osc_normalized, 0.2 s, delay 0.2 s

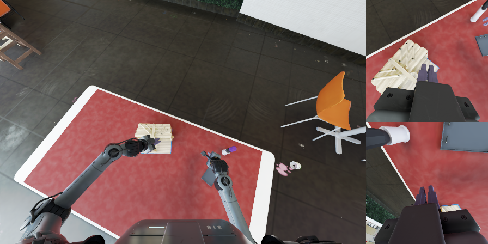R 308 -187 159, 39 4 -92, -83 44 -33, 10. L 388 163 267, 35 -44 -82, -87 -48 -12, 6. Base. Head 0 69. Camera 216 0 1049, 36 0 -93, 0 -100 0

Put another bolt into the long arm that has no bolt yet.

[-0.158, -0.142, -0.177, -0.081, 0.269, -0.145, 0.79, -0.049, 0.122, -0.123, 0.082, 0.129, 0.152, 1.00, 0.000, 0.000, 0.000, 0.000, 0.000]
